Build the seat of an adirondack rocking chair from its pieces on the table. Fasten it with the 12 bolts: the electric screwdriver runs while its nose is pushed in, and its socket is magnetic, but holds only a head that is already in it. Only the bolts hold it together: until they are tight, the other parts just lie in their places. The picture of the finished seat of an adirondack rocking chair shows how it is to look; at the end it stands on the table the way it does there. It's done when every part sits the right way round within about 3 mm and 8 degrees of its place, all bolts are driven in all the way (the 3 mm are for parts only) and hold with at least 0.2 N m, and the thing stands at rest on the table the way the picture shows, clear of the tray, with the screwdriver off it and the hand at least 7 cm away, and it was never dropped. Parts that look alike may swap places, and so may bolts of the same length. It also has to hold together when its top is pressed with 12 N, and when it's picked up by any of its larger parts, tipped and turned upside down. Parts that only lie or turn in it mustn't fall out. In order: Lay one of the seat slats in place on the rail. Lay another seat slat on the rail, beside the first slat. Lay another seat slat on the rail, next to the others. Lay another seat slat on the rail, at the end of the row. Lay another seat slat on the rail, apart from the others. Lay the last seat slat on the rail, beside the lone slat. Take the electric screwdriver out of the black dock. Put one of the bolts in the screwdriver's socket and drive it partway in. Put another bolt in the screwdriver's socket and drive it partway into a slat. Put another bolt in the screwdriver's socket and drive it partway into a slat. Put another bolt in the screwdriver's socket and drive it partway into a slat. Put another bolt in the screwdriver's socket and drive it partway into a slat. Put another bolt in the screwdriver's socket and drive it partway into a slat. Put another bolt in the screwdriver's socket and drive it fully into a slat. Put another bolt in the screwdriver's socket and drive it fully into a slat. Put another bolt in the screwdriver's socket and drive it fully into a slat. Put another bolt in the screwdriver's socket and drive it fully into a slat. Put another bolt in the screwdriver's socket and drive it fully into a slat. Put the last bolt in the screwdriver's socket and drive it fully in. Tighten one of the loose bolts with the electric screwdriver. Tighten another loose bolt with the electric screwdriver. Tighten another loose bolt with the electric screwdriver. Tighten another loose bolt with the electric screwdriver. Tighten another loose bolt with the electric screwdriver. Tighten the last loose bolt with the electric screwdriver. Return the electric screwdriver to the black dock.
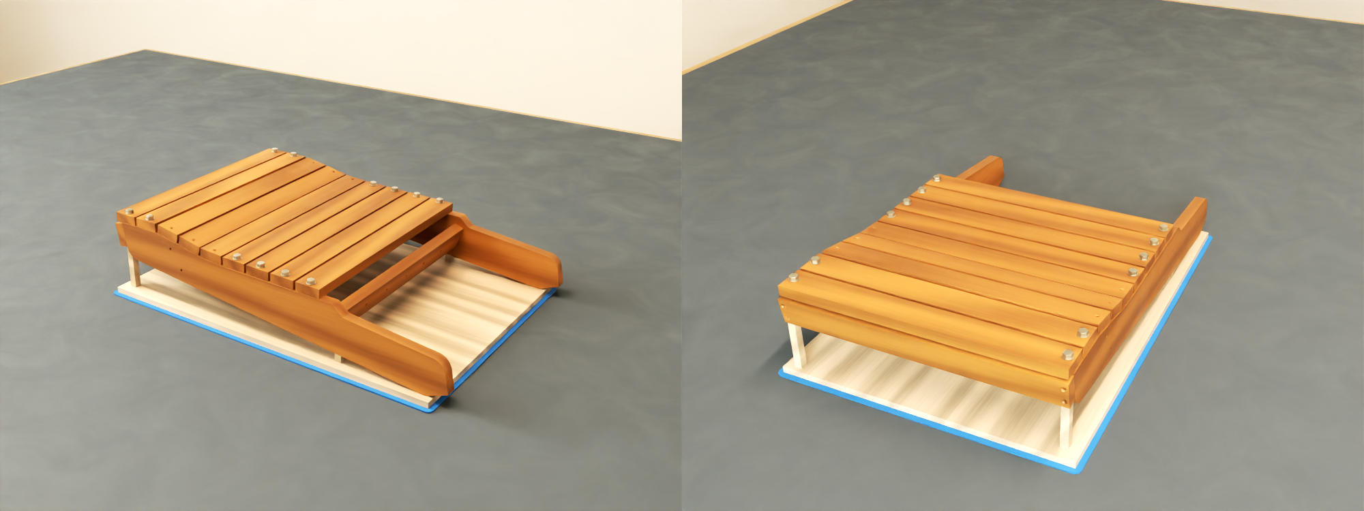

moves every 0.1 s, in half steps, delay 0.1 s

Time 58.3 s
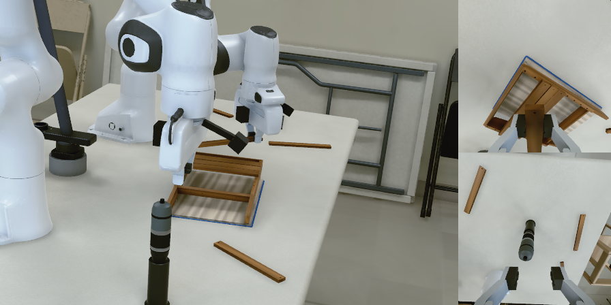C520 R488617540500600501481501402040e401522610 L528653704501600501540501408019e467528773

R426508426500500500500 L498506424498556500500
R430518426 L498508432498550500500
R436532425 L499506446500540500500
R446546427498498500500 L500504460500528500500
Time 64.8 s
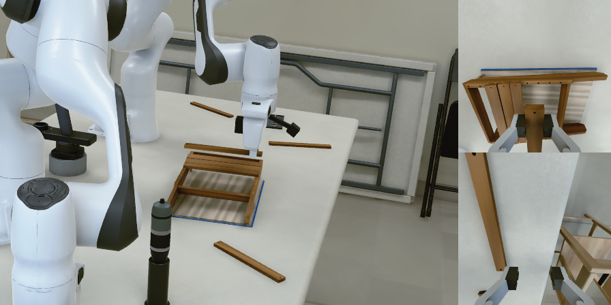C520 R446672476501600500485500401040e433550569 L527655683501600501485501401019e476536764

L498518500500502500500
L496532500500506500500
L492544500502508500500
L492548498502508500500
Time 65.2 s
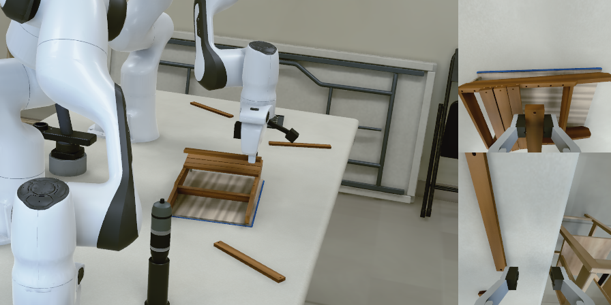C520 R446672476501600500485500401040e433550569 L527659683501600501482501402019e478537763

L494538498500508500500
L498524500
L500514500500502500500
L500510500
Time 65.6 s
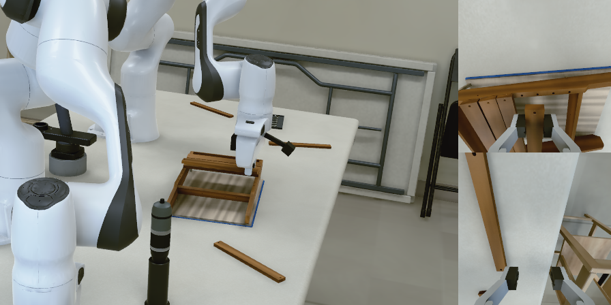C520 R446672476501600500486500401040e433550569 L526667682501600502478502403019e481541760

hold
hold
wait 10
L498508498
L498514496
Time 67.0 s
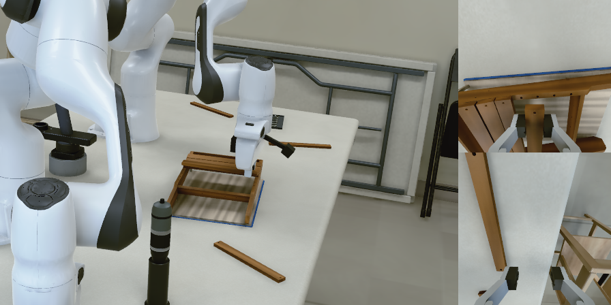C520 R446672476501600500485500401040e433550569 L526668682501600502477502403019e482542759

L498516498
L500512498498502500500
L500510500
L500508502
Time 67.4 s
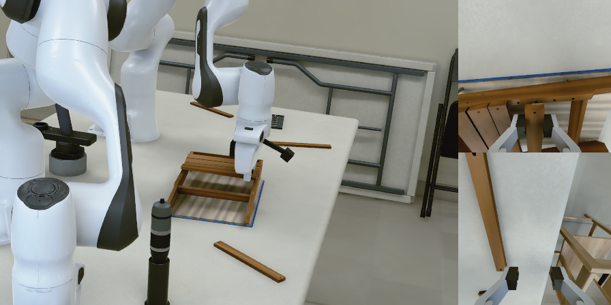C520 R446672476501600500485500401040e433550569 L525671682501600501477501403019e483543758

L500506502
L498506502
L498506502
L500504502
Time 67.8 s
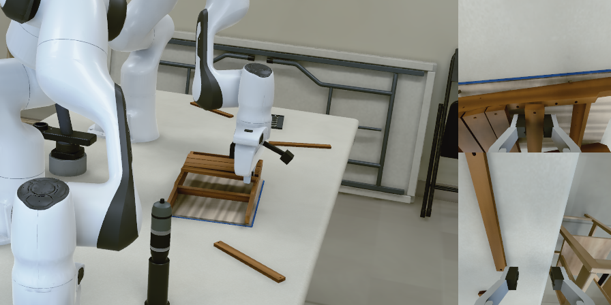C520 R446672476501600500485500401040e433550569 L525672682501600501477501403019e483544758

hold
L500502502500500498500
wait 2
L500502500
L500502500500500498514
L500502500500500498505
hold
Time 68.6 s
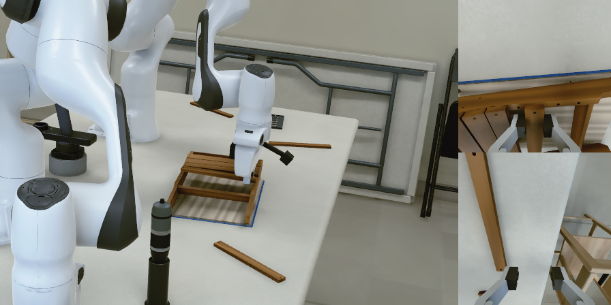C520 R446672476501600500485500401040e433550569 L525673682500600501477501403019e484544758

hold
hold
hold
hold
hold
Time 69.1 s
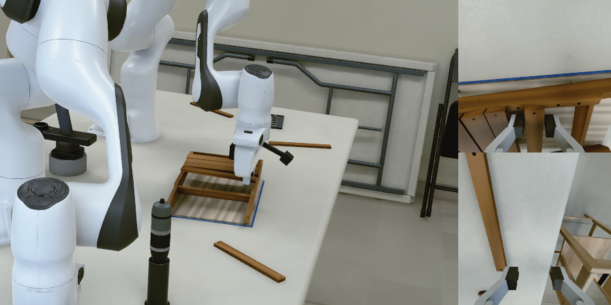C520 R446672476501600500485500401040e433550569 L525673682501600501477501403024e484544758

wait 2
L500498500
L502492500
L502484500
L502478496
L499478490500498500500
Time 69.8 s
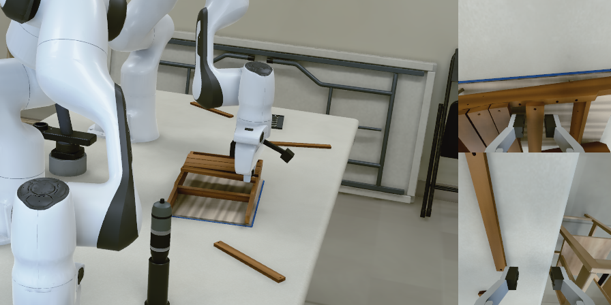C520 R446672476501600500485500401040e433550569 L526670682501600501477501403024e483543758

L503486472500494500500
L504498456498488500500e501514476
L503508452498488500500
R500500500 L502512460498490500500
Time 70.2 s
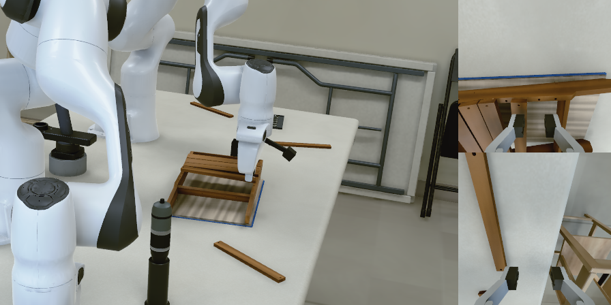C520 R446672476501600500486500401040e433550569 L526668675500600500483500401024e482544756

L503516484
L502516504
L503510516
L501504520
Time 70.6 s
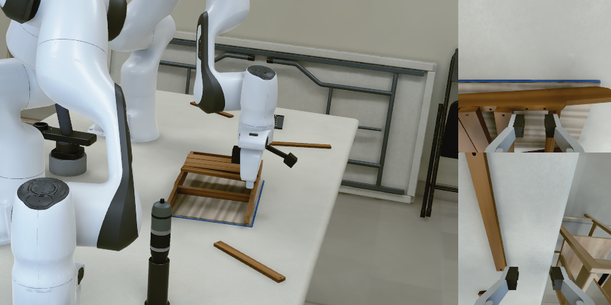C520 R446672476501600500485500401040e433550569 L527672673500600500487500401024e484547753

L503500520
L503500518500498500500
L501500514
L501500510
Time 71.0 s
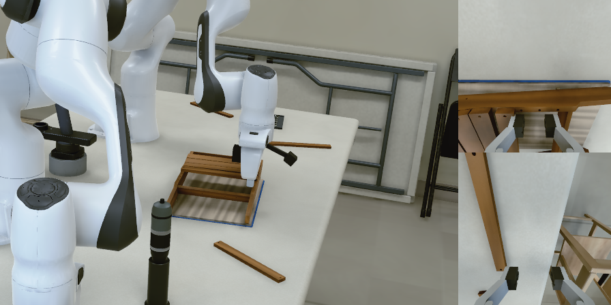C520 R446672476501600500485500401040e433550568 L527672677500600500487500401024e484546755

hold
hold
L500500500
hold
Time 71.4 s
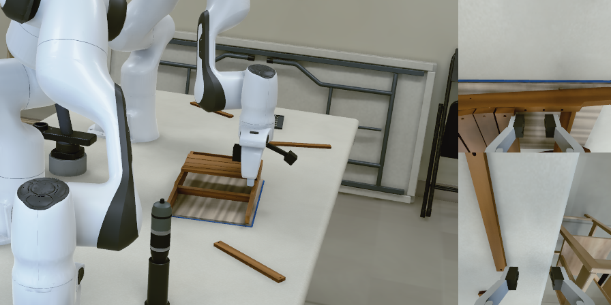C520 R446672476501600500486500401040e433550569 L527672678500600500487500401024e484545755

hold
hold
hold
hold
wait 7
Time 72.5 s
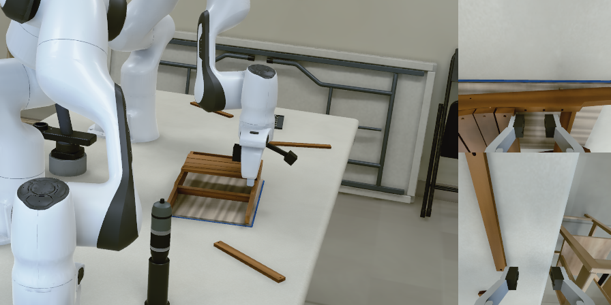C520 R446672476501600500485500401040e433550569 L527672678500600500487500401024e484545755

hold
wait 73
R502500504500500500495
R505504512
R509508526
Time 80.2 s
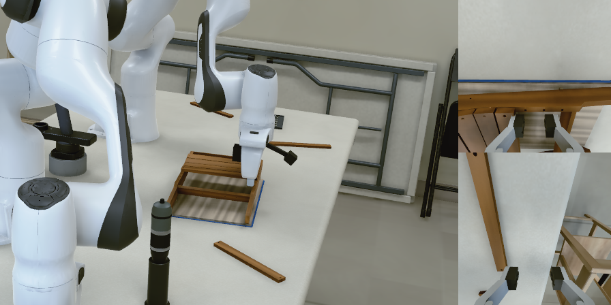C520 R446672477501600500485500401040e433550569 L527672678500600500487500401024e484545755

R518516545
R525520555
R525526559e519496521
R521530549
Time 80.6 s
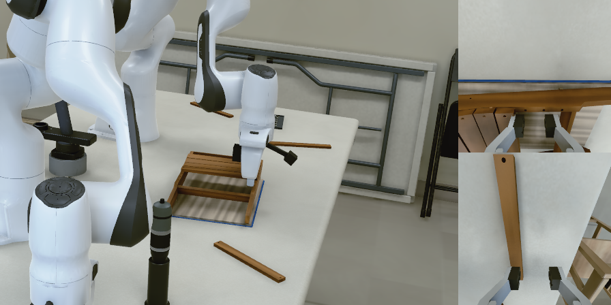C520 R450676487501600500485500401035e434548572 L527672678500600500487500401024e484546755

R516532533
R507532516
R504528508
R502522504500502500500
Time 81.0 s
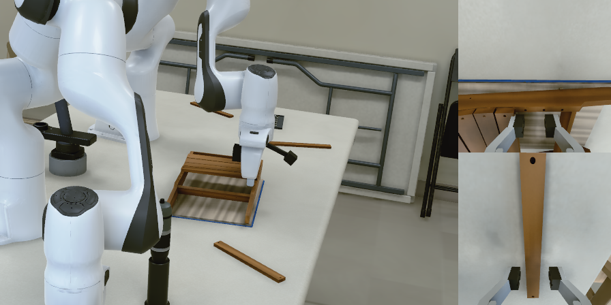C520 R453683493500600500485500401035e437549573 L527672678500600500487500401024e484545755

R502514500500502500500
R502508500
R500504500
R500500500
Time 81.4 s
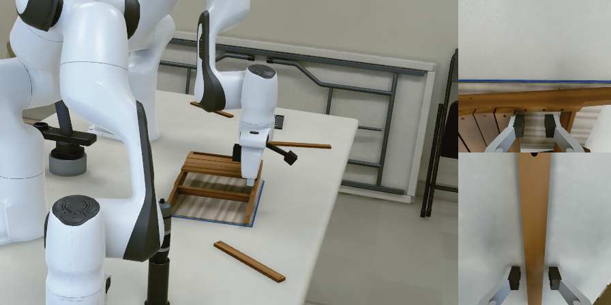C520 R453685493500600500485500401035e438552572 L527672678500600500487500401024e484545755

R500500500500500500465
hold
hold
hold
hold
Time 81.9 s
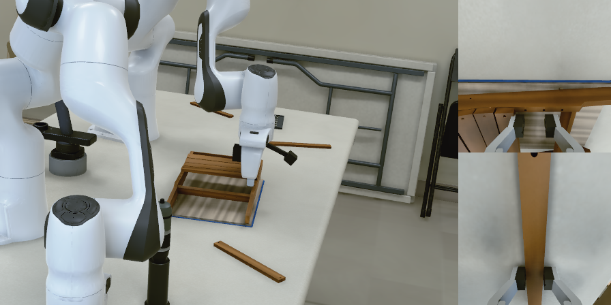C520 R454685493500600500485500401020e438552571 L527672678500600500487500401024e484546755

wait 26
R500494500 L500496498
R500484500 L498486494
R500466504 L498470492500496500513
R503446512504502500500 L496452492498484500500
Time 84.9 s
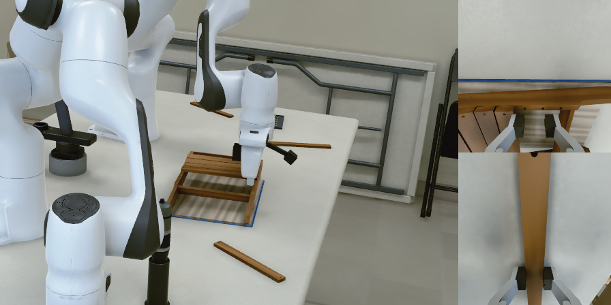C520 R453684493500600500485500401019e438551572 L527671677500600500487500401024e483545756

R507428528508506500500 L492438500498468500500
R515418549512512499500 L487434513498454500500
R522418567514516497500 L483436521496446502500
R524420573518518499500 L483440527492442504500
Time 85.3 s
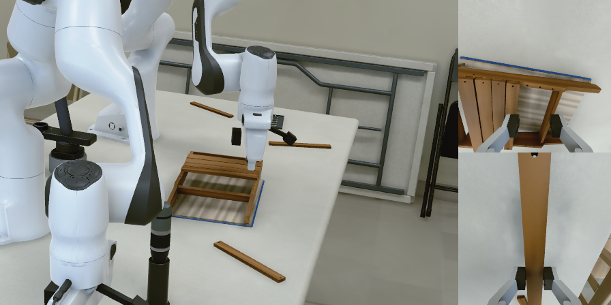C520 R455670499502600505480505402020e433541581 L525658678501600498510498400037e477538760

R522424571520518499500 L483444527486444507500
R522424567518516499500 L485446525481446511500
R521422565518516499500 L485448521475450515500
R522420567520516501500 L487452517467456520500
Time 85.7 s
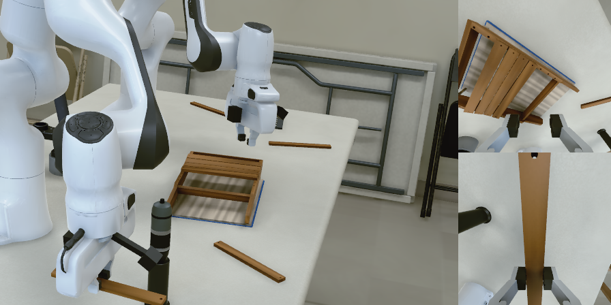C520 R460653514505599516467517407019e422530593 L521646683498599488551490414037e467530769

R520420569520516501500 L487458513463462522500
R520418573518516501500 L489462511459466524500
R520418573518516501500 L490464509455472526500
R520422571520516501500 L490468509453478528500
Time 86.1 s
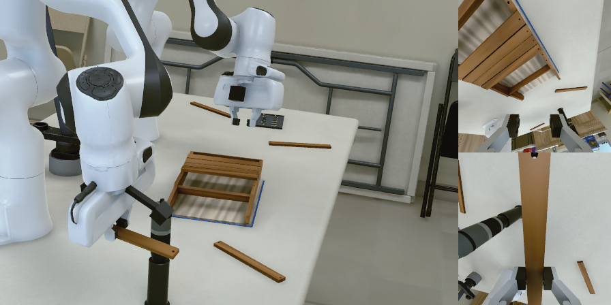C520 R465636529508596528455528415019e408524602 L518636686491591459576480438037e457525776

R524426571522516503500 L492472506451482529500
R528428577522516503500 L492474504449484529500
R531436587524518505500 L494474504450486531500
R531450595526520505500 L494472506450488533500
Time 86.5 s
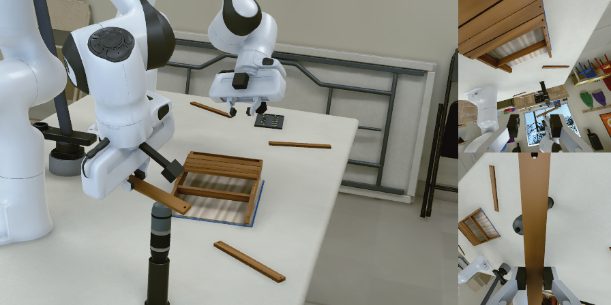C520 R470620545511591540445539426019e396522609 L516630688483567428588479459037e453523780

R531466599526520507500 L494472506450490535500
R529480601528520507500 L494472508448492535500
R531488603530520508500 L496474508452496533500
R533494602531520510500 L496476508458498530500
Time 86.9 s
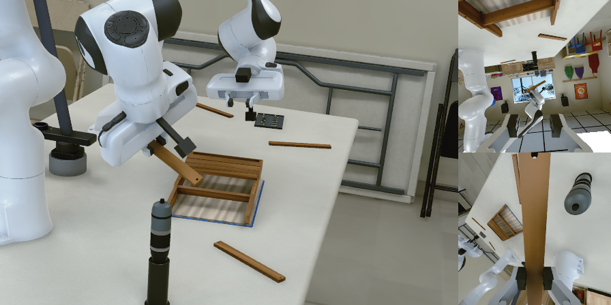C520 R476612565514583554432548444019e389521614 L515624689478532408596488473037e456524782

R537496602529520511500 L496480506465500524500
R539498602529520511500 L496486506475500517500
R541496602531518510500 L498492504485502511500
R545496600531518512500
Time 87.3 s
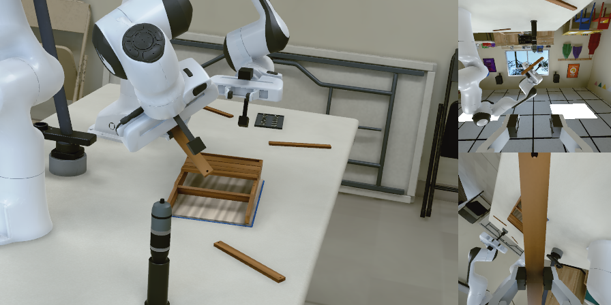C520 R484611587517571568421552466019e388522615 L514620691477504403597498477037e463525782

R547496600531518514500
R545494600531516514500
R541494598531514514500
R539494600531514514500
